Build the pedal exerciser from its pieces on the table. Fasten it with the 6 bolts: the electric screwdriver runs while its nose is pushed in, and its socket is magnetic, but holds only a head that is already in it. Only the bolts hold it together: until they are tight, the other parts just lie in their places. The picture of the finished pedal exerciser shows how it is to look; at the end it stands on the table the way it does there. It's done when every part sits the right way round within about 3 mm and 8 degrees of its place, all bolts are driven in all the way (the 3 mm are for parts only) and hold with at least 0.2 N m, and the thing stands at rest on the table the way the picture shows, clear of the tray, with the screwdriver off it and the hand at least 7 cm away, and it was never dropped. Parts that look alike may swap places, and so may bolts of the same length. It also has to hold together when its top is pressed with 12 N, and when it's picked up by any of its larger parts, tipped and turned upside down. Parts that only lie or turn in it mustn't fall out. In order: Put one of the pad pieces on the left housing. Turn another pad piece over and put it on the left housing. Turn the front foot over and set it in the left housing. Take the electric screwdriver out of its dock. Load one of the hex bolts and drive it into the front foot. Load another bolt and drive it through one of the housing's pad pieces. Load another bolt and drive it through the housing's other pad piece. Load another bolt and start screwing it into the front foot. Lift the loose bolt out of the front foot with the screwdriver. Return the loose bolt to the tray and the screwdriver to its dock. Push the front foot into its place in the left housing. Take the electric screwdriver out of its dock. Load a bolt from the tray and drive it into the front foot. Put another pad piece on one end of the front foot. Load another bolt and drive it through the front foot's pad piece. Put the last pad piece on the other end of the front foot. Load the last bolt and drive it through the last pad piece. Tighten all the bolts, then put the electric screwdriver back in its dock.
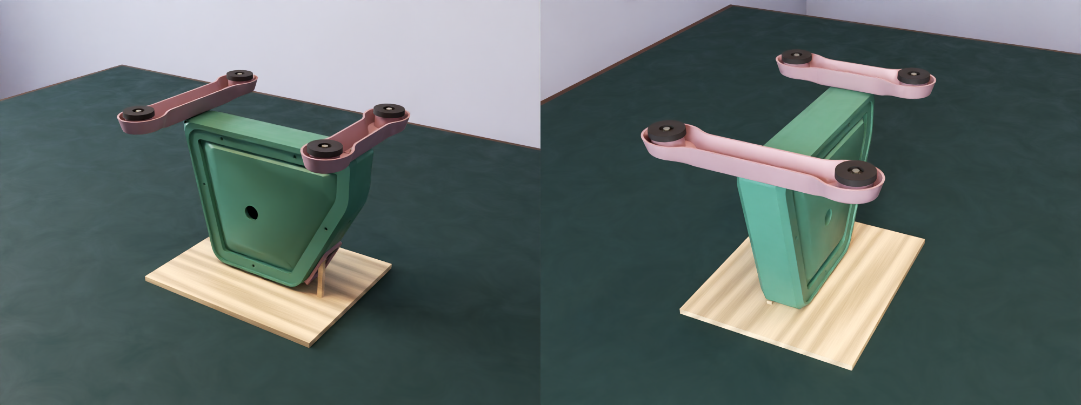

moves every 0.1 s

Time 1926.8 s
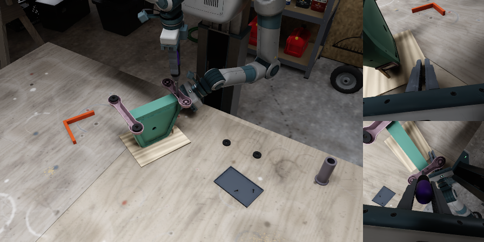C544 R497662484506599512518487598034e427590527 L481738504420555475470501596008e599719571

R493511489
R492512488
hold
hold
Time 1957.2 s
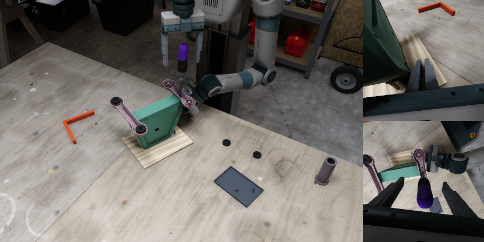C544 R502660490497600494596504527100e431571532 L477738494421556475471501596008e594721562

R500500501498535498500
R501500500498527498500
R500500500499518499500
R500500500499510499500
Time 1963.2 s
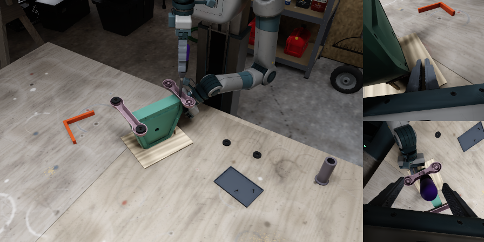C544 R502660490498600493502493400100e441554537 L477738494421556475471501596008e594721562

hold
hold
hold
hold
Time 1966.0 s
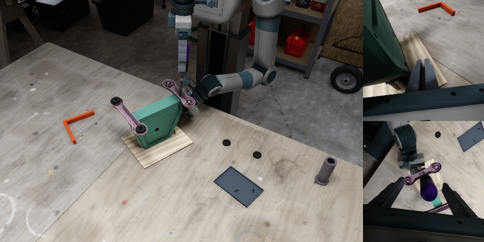C544 R502660490498600493502493400100e441554537 L477738494421556475471501596008e594721562

hold
hold
hold
hold
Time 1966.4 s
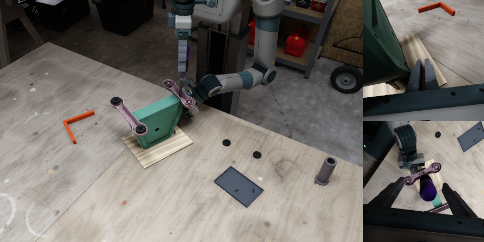C544 R502660490498600493502493400100e441554537 L477738494421556475471501596008e594721562

hold
hold
hold
hold
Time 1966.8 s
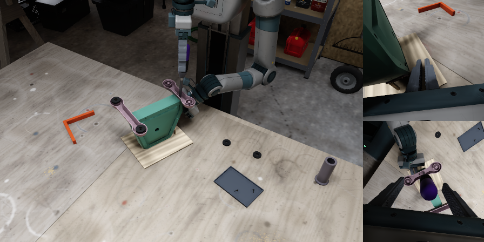C544 R502660490498600493502493400100e441554537 L477738494421556475471501596008e594721562

hold
hold
hold
hold
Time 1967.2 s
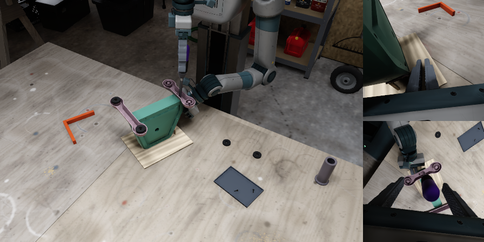C544 R502660490498600493502493400100e441554537 L477738494421556475471501596008e594721562

hold
hold
hold
hold
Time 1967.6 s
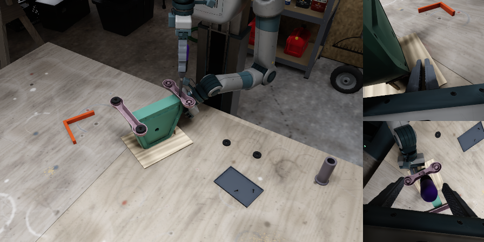C544 R502660490498600493502493400100e441554537 L477738494421556475471501596008e594721562

hold
hold
hold
hold
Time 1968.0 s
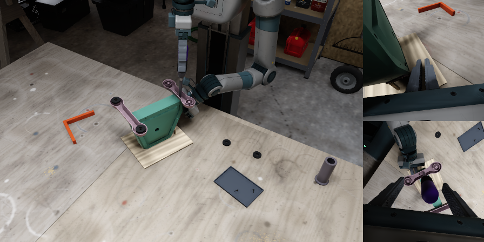C544 R502660490498600493502493400100e441554537 L477738494421556475471501596008e594721562

hold
hold
hold
hold
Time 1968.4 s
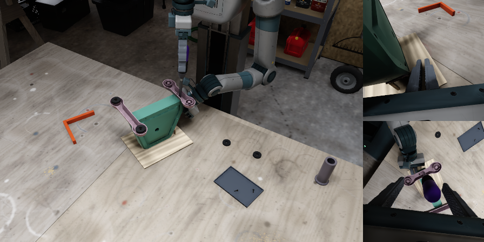C544 R502660490498600493502493400100e441554537 L477738494421556475471501596008e594721562

hold
hold
hold
hold
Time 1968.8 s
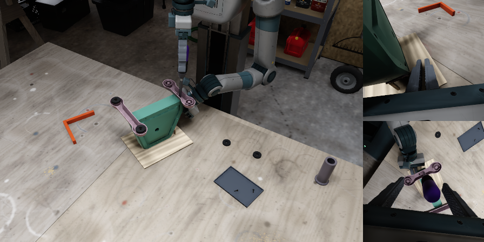C544 R502660490498600493502493400100e441554537 L477738494421556475471501596008e594721562

hold
hold
hold
hold
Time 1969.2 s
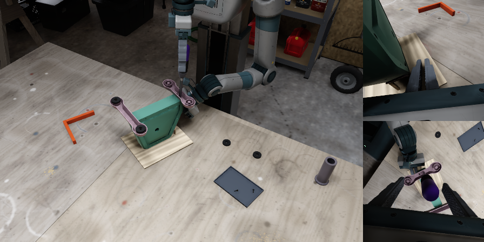C544 R502660490498600493502493400100e441554537 L477738494421556475471501596008e594721562

hold
hold
hold
hold
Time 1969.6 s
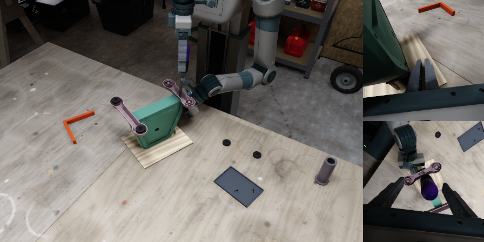C544 R502660490498600493502493400100e441554537 L477738494421556475471501596008e594721562

hold
hold
hold
hold
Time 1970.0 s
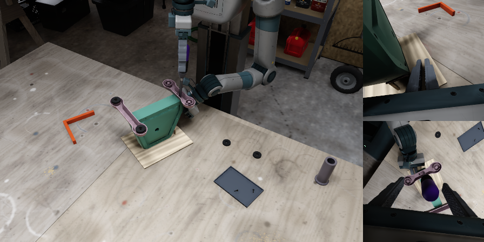C544 R502660490498600493502493400100e441554537 L477738494421556475471501596008e594721562

hold
hold
hold
hold
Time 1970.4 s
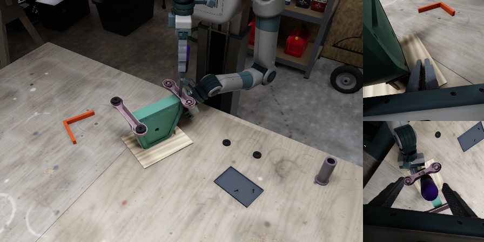C544 R502660490498600493502493400100e441554537 L477738494421556475471501596008e594721562

hold
hold
hold
hold
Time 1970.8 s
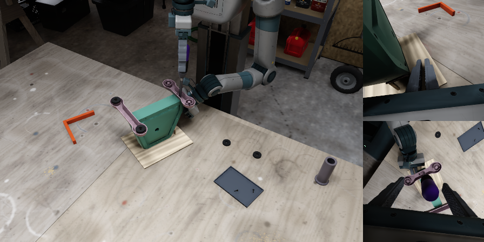C544 R502660490498600493502493400100e441554537 L477738494421556475471501596008e594721562

hold
hold
hold
hold
